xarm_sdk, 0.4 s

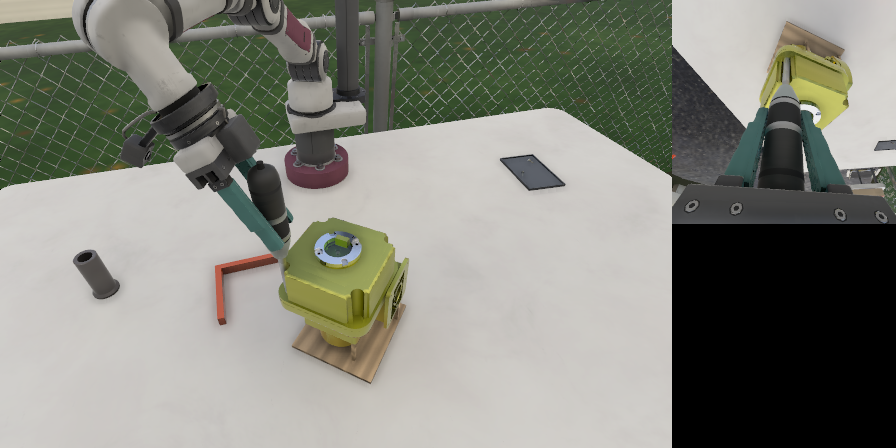R 517 -128 265, 15 41 -90, -93 37 1, 35. Camera 866 -125 561, -74 15 -65, 22 97 -4
arm.set_servo_cartesian([517.0, -128.3, 264.7, 179.1, 25.7, -112.3])
arm.set_gripper_position(375)

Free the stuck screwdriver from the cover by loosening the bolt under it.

arm.set_servo_cartesian([517.1, -128.3, 266.6, 179.3, 26.2, -112.2])
arm.set_gripper_position(0)
